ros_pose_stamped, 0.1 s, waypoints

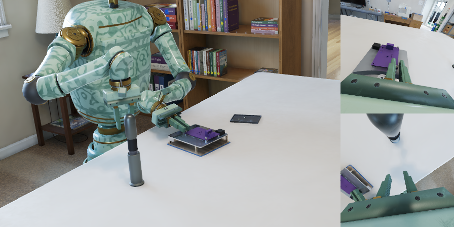R 460 -373 924, -1 0 -100, -50 -87 0, 33. L 501 -115 824, 94 -17 -29, -18 -98 -3, 10. Base. Camera 1507 -1424 1476, -59 73 -34, 79 61 -8
right_pose: {position: {x: 0.4596, y: -0.3733, z: 0.9235}, orientation: {x: -0.966, y: 0.258, z: 0.003, w: 0.001}}
right_gripper: {position: 0.0335}
left_pose: {position: {x: 0.5010, y: -0.1153, z: 0.8242}, orientation: {x: 0.799, y: -0.085, z: 0.594, w: 0.041}}
left_gripper: {position: 0.0101}
base: {forward: 0.0000, left: 0.0000, turn_left: 0.000}

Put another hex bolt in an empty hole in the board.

right_pose: {position: {x: 0.4597, y: -0.3732, z: 0.9234}, orientation: {x: -0.965, y: 0.264, z: 0.005, w: 0.006}}
left_pose: {position: {x: 0.5002, y: -0.1136, z: 0.8347}, orientation: {x: 0.799, y: -0.080, z: 0.595, w: 0.046}}
left_gripper: {position: 0.0151}
base: {forward: 0.0000, left: -0.0001, turn_left: 0.000}
